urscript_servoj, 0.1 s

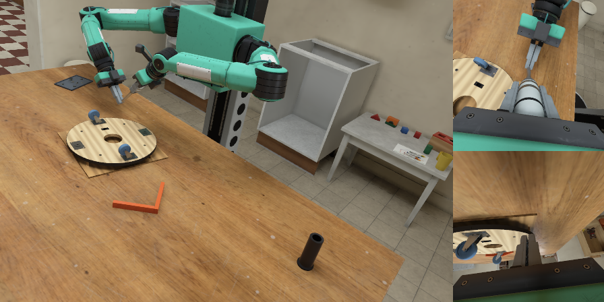R joints 71 57 -85 121 -80 47 -36, 475 -104 81, 0 71 -71, -100 0 1, 2. L joints 100 40 -101 121 -76 42 -8, 475 -3 180, 0 -66 -75, -99 -9 8, 35. Torso joints 534. Base. Camera 1305 999 752, -71 -47 -52, -63 75 19
servoj([1.2432, 0.9930, -1.4830, 2.1164, -1.3958, 0.8212, -0.6294]) # right
rq_move(251) # right
servoj([1.7496, 0.6979, -1.7646, 2.1063, -1.3219, 0.7319, -0.1449]) # left
rq_move(174) # left
set_torso([0.534])
set_base([0.000, 0.000, 0.0000])

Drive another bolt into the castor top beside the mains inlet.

servoj([1.2424, 0.9932, -1.4806, 2.1174, -1.3914, 0.8179, -0.6324]) # right
rq_move(255) # right
servoj([1.7109, 0.7003, -1.7192, 2.1016, -1.3403, 0.7661, -0.4906]) # left
rq_move(255) # left
